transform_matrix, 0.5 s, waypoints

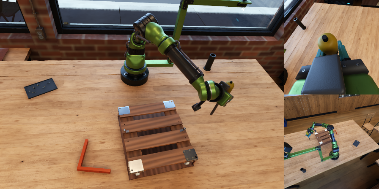R 377 326 238, -39 72 -57, 88 48 0, 40. Camera 837 -120 778, -66 14 -74, 12 99 8
matrix: -0.273 0.878 -0.394 0.377 0.502 0.479 0.720 0.326 0.821 -0.001 -0.571 0.238; gripper: 0.040

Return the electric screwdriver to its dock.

matrix: -0.347 0.786 -0.511 0.204 0.446 0.618 0.648 0.423 0.825 -0.003 -0.565 0.253; gripper: 0.024
